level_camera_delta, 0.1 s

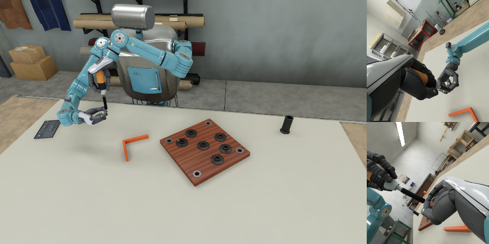R -363 594 832, 90 -16 41, 41 0 -91, 0, tips 19 41 106, 19 54 108, 7 45 64. L -367 483 837, -2 98 -18, 86 11 51, 21, tips 15 -22 125, 24 -59 126, 6 -57 126. Base. Camera 1550, -2 63 78, 100 3 0

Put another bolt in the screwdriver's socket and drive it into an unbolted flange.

R500500500t500503497i501498499m500500500 L501500500500499500485t501487498i498509496m500505498
